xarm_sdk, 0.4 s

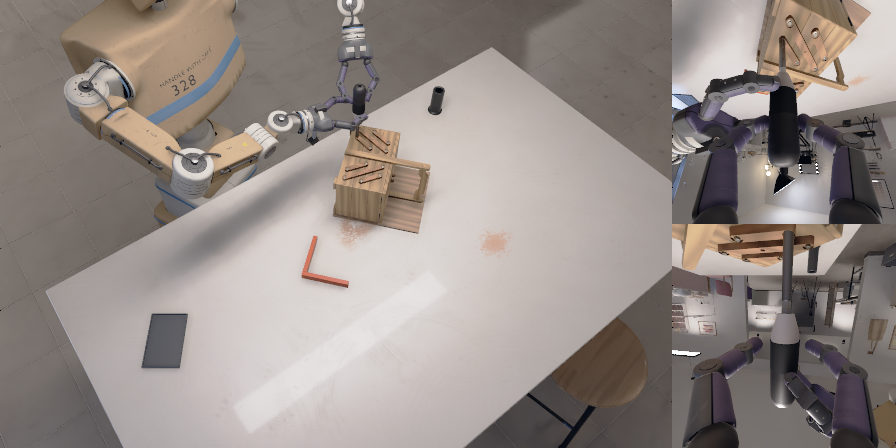R 480 180 1042, 49 85 -19, -86 50 1, 50, tips 0 -34 146, 0 33 147. L 480 191 1078, 43 -50 -75, 75 66 -1, 28, tips 0 22 145, 0 -23 146. Base. Camera 996 -780 2135, -28 47 -84, 85 52 0
right.set_servo_cartesian([480.1, 179.8, 1041.9, 177.9, 79.2, -122.2])
right.set_gripper_position(337)
right.move_thumb(0.0, -33.5, 145.9)
right.move_index(0.0, 33.1, 146.9)
left.set_servo_cartesian([480.0, 190.6, 1077.6, -179.0, 41.2, 132.0])
left.set_gripper_position(189)
left.move_thumb(0.0, 21.9, 145.2)
left.move_index(0.0, -22.7, 146.0)
base.move(0.0, 0.0, 0.0)

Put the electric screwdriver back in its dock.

right.set_servo_cartesian([480.2, 179.8, 1041.8, 177.9, 79.2, -122.2])
right.set_gripper_position(338)
right.move_thumb(0.0, -33.3, 145.9)
right.move_index(0.0, 33.0, 147.0)
left.set_servo_cartesian([480.0, 190.7, 1077.8, -179.0, 41.2, 132.0])
left.set_gripper_position(87)
left.move_thumb(0.0, -5.1, 132.2)
left.move_index(0.0, 18.3, 123.6)
base.move(0.0, -0.1, 0.0)
